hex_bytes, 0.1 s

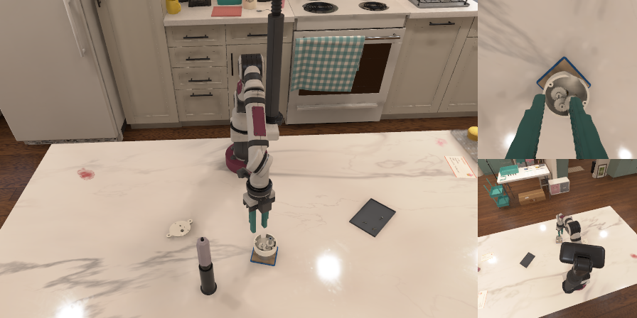R 41 836 689, 0 100 -1, 88 0 48, 27. Camera 964, -1 64 77, 100 2 0

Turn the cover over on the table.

8B57368097F481A93FAA5
